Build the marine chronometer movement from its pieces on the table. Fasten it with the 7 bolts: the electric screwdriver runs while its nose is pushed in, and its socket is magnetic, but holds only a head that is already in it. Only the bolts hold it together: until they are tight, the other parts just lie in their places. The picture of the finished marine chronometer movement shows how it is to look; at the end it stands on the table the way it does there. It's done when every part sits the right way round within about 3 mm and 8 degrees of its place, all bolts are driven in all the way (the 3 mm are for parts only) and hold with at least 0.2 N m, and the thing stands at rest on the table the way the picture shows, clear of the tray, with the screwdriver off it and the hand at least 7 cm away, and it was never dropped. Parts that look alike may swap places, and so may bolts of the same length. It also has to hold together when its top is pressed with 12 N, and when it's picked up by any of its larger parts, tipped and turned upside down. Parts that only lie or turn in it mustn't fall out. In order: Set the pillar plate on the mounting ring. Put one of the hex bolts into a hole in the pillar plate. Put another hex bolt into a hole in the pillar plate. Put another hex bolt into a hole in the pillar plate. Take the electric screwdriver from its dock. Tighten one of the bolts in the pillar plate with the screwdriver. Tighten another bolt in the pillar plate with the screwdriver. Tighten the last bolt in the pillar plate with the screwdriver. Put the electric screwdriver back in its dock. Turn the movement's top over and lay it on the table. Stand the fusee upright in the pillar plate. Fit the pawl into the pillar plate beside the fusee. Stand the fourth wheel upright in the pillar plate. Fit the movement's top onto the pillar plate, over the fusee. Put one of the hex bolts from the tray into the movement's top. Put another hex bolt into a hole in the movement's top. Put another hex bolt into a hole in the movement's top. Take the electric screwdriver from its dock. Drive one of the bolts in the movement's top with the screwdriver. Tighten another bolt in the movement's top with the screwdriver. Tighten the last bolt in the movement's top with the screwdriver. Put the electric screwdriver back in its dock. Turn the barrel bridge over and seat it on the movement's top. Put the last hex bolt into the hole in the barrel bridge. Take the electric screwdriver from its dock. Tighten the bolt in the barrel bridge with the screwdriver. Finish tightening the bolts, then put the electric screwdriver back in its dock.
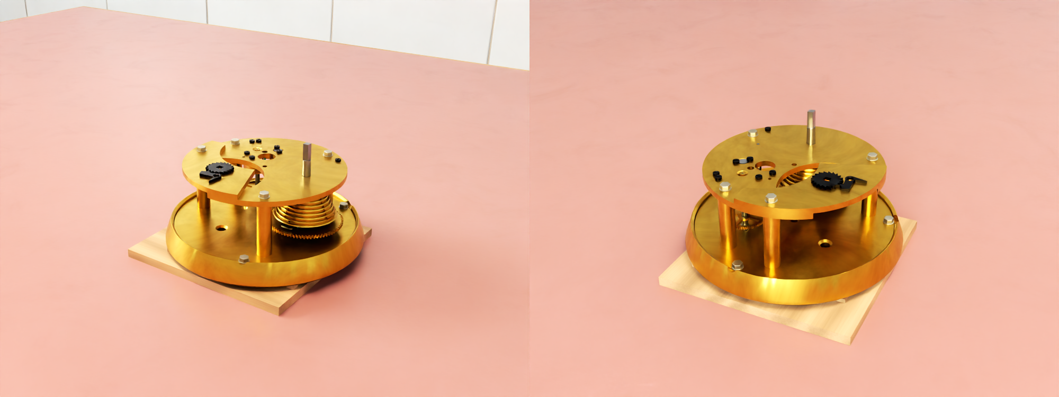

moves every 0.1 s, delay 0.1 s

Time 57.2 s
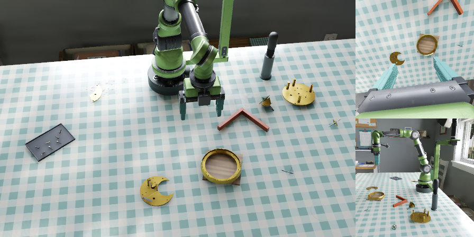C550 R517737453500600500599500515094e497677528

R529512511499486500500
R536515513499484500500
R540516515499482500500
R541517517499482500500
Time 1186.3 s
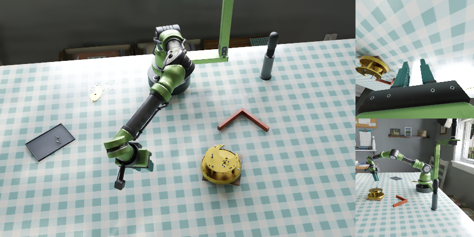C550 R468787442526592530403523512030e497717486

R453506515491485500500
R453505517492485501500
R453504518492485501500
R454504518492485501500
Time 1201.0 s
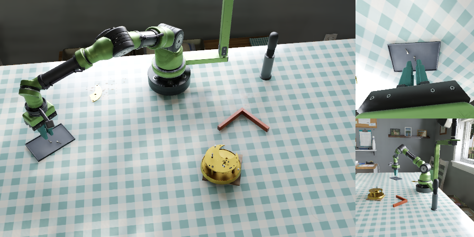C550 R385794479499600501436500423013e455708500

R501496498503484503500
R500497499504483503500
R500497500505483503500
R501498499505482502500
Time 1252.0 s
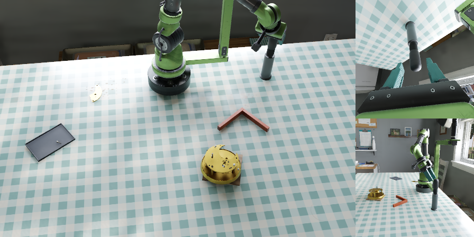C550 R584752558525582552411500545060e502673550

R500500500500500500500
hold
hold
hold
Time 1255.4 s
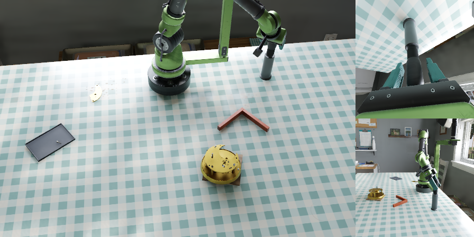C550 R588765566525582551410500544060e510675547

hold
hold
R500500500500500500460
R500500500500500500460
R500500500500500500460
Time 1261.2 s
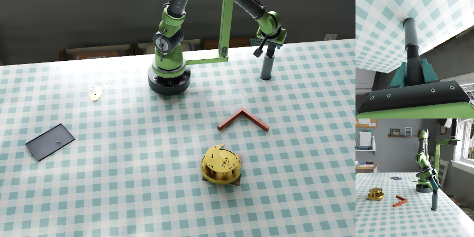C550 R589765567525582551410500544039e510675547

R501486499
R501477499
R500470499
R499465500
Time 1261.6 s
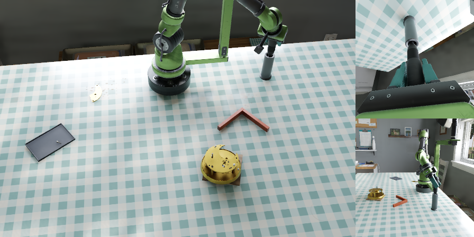C550 R589759566525582551410500544039e507674549

R499463500
R500463500
R500465497500502501500
R500469492500504502500
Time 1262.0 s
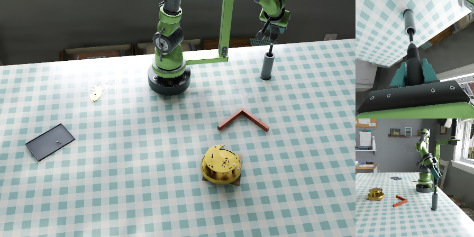C550 R588742566525582551410500544039e500673552

R501476485499506503500
R501483478498509505500
R500490472497513507500
R499497467497515508500
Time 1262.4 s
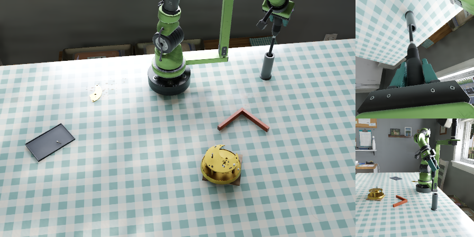C550 R589733560526584547415496553039e499672553

R498501464496516507500
R497501462496516507500
R495501463496517507500
R494500463496517506500
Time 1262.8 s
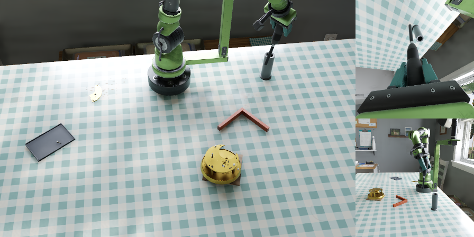C550 R588733543525590535433490574039e501673550

R493500464496517505500
R492500463496517505500
R491501462496517505500
R490502462496518504500
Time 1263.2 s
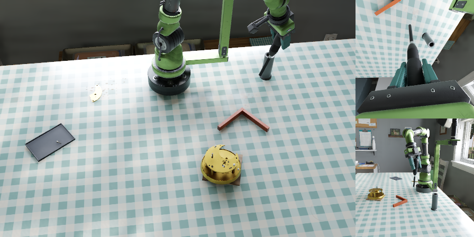C550 R584733527526594523455491589039e501673549

R490502463496518503500
R489502464496517503500
R487502463496517502500
R487502464496518501500
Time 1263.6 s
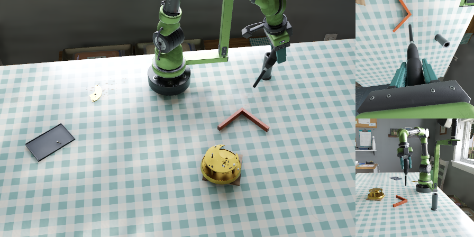C550 R580734510525596510481494598039e501673548

R485502465495518501500
R484503464495518501500
R483502463496518500500
R482503464496518500500
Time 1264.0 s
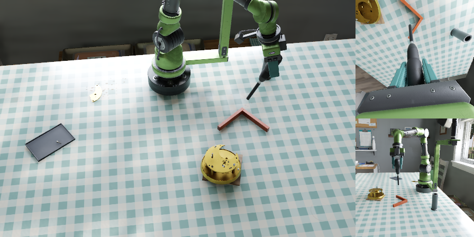C550 R574736496526597498505500600039e500673547

R481503466496518499500
R480503466496518498500
R479502466496517498500
R478503466496517497500
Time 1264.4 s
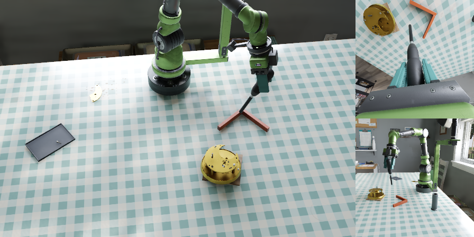C550 R565737479525596484535506593039e499673546

R477504467496518497500
R476505467496518496500
R475505468495517496500
R474505469495517495500
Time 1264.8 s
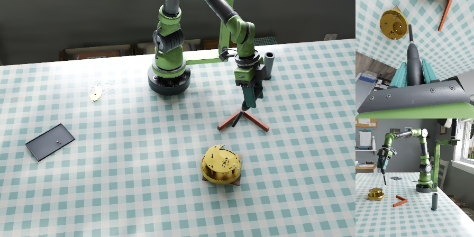C550 R556739466525593474556508582039e498673544

R473505470496517494500
R472505470496517494500
R471505471496516494500
R471506473496516493500
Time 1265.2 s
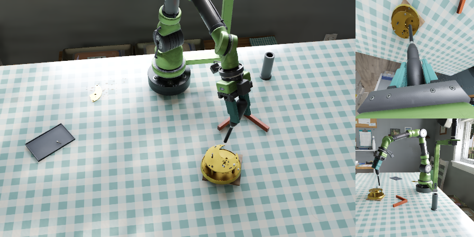C550 R543742451524588460578507562039e497673542

R472506476496515493500
R476506479496513494500
R481504483497510495500
R487502489498507496500
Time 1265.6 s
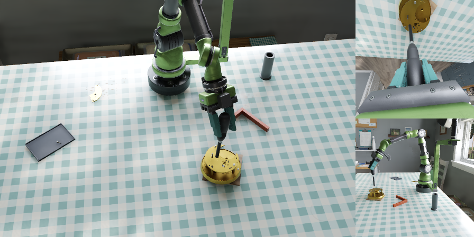C550 R533745441523584451589502546039e497674541

R492501494499504498500
hold
hold
hold
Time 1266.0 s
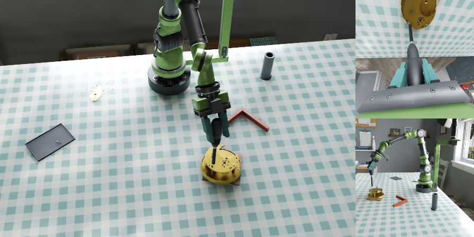C550 R529746438523582448592500539039e497674539

R500499500
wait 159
R500500500
R500501500
R499504500
R498506500
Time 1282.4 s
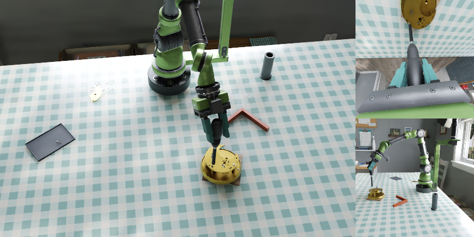C550 R529746438523582448592500539039e497674539

R498506500
R499505500
R499504501
R500503500
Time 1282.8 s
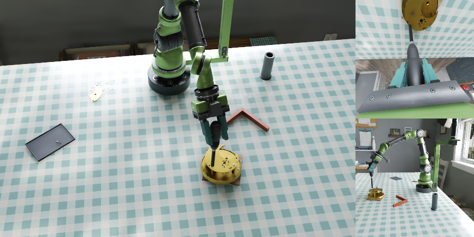C550 R528749438523582448592500539039e497674538

R500502500
R500502500500500500500
hold
hold
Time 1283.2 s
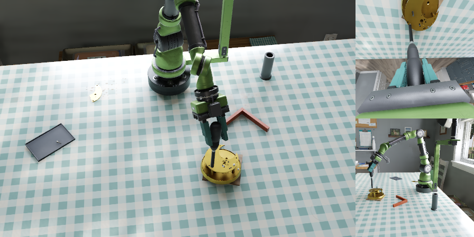C550 R528749438523582447592500540039e497674538

hold
hold
hold
hold
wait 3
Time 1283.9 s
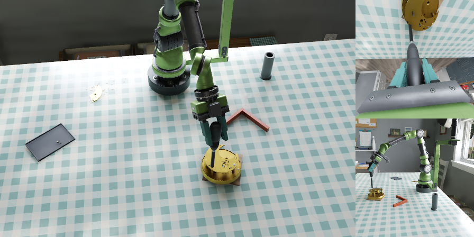C550 R528749438523582447592500540039e497674538

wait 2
R500503500
R500504500
R501504500
R501504500
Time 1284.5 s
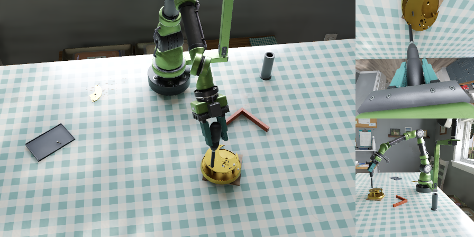C550 R528750438523582447592500540039e497674538

hold
R500504501
hold
hold
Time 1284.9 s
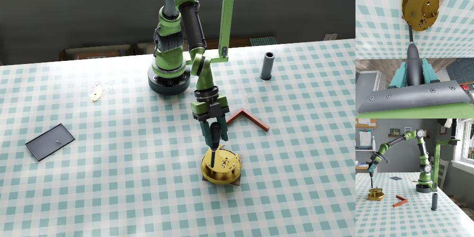C550 R528750438523582447592500539039e497674538

hold
hold
hold
hold
hold
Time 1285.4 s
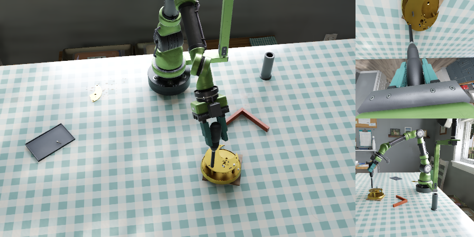C550 R528750438523582447592500539039e497674538

hold
hold
hold
hold
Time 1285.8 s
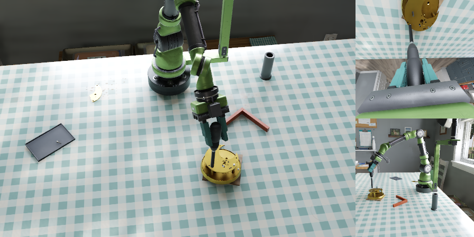C550 R528750438523582447592500539039e497674538

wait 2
R500503500
R500502500
R500500500
R500499500
R501499500
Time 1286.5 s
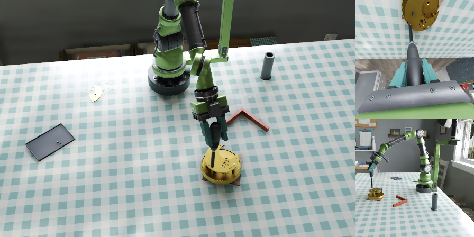C550 R528749438523582447592500540039e497674538

R501497500
hold
R500497500
hold
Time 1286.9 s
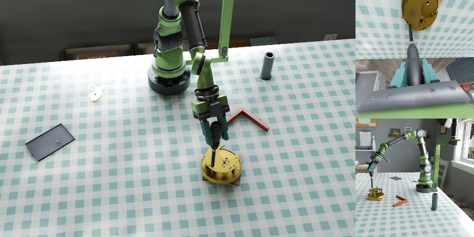C550 R528749438523582448592500539039e497674538

hold
R501499501
hold
R500500500
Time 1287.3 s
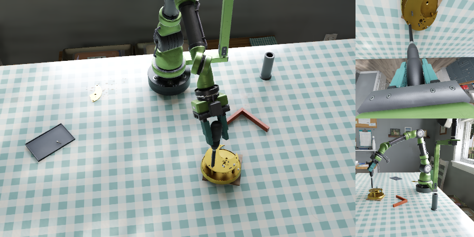C550 R529749438523582448592500539039e497674539

hold
R499501500
R499502500
R500502500
hold
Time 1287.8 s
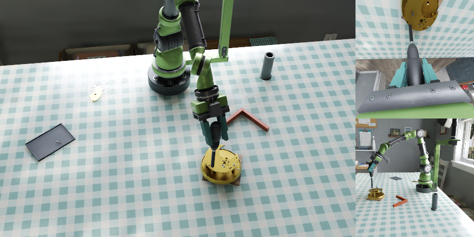C550 R528749438523582447592500539039e497674538

hold
R501502501
hold
hold
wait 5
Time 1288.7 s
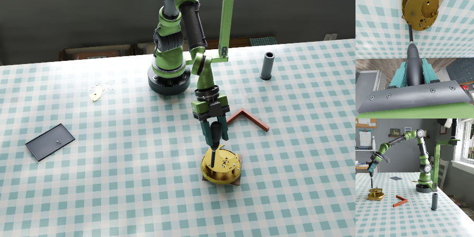C550 R528749438522582447592501539039e497674538

hold
hold
hold
R501503500
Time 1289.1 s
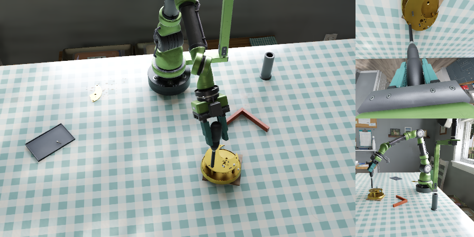C550 R528749438522582447592501539039e497674538

R501504500
R501504500
R500504500
R500504500
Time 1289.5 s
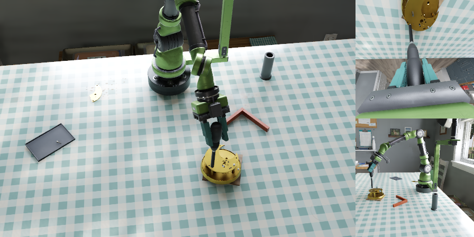C550 R528750438522582447592500539039e497674538

hold
hold
hold
hold
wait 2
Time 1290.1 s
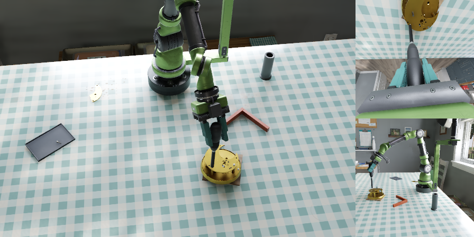C550 R528750438522582447592500539039e497674538

hold
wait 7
R501502500
R501501500
R501500500
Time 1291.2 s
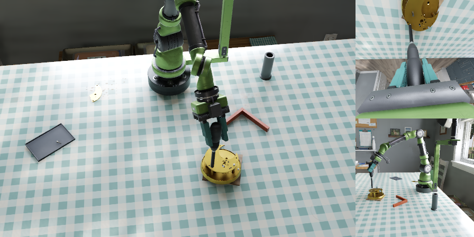C550 R528750438522582447592500539039e497674538

R501499500
R500498500
R500497501
R500497500
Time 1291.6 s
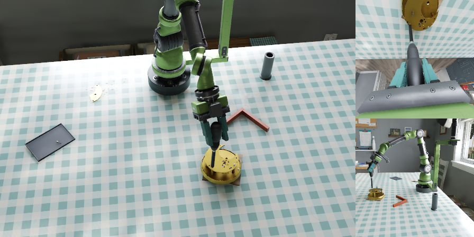C550 R528749438523582448592500540039e497674538

hold
R499499499
R498499499
hold
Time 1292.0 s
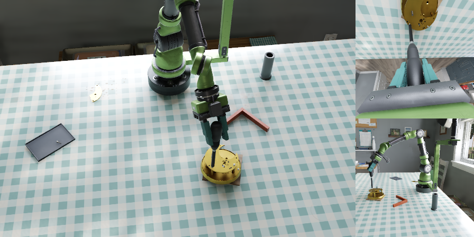C550 R528749438523582448592500540039e497674538

hold
R500500500
R500501500
R500502501
R500502501
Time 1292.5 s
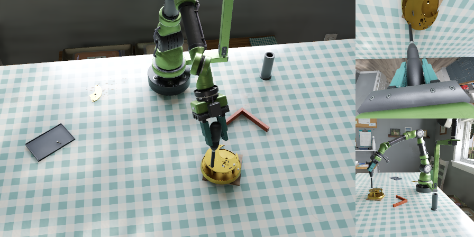C550 R528749437523582448592500539039e497674538

R500502500
hold
hold
hold
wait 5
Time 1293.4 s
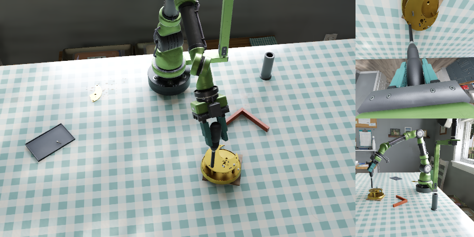C550 R528749437523582448592500539039e497674538

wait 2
R500503501
hold
R500503501
R500504500
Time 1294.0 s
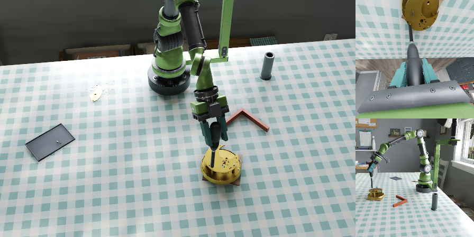C550 R528750438523582447592500539039e497674538

hold
R500504500
hold
R500505501
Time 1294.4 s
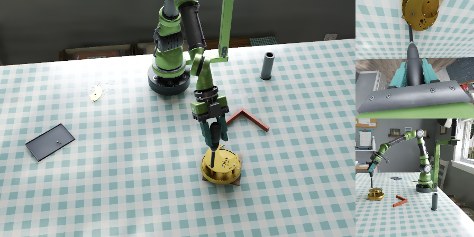C550 R528750438523582447592500539039e497674538

hold
hold
R500504500
hold
hold
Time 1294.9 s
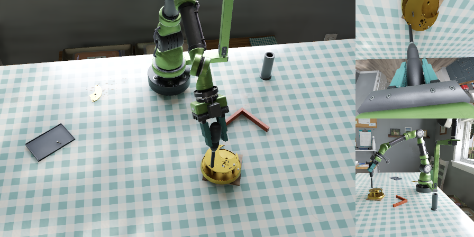C550 R528750438523582447592500539039e497674538

hold
hold
hold
hold
hold
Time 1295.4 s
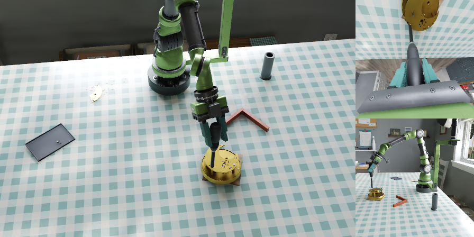C550 R528750438523582447592500539039e497674538

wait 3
R500503501
R501503501
R501503501
R502502501
hold
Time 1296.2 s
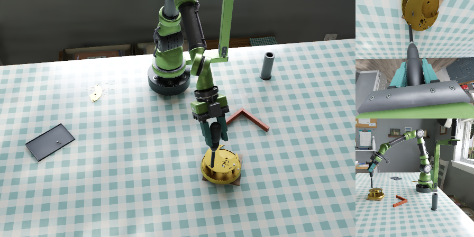C550 R528750438523582447592500539039e497674538

R502502501
R502502501
R503501501
hold
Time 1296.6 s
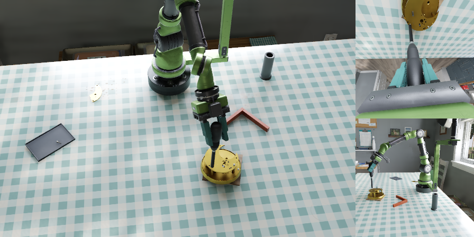C550 R528749438522582447592501539039e497674538

hold
hold
hold
hold
